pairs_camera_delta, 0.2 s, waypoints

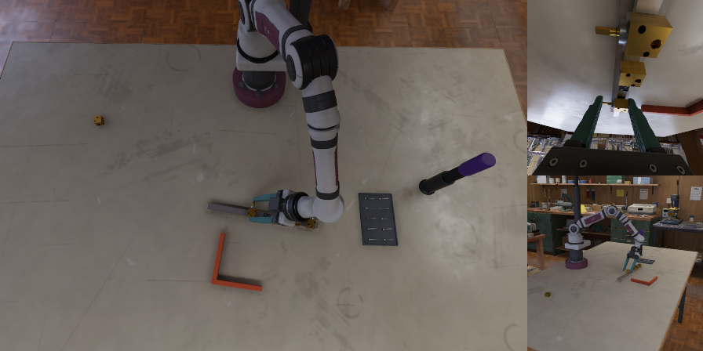R -21 93 753, -64 12 76, -17 94 -30, 45. Camera 781, 1 -30 -95

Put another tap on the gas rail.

position x=+0 y=+1 z=+3 grip=-10
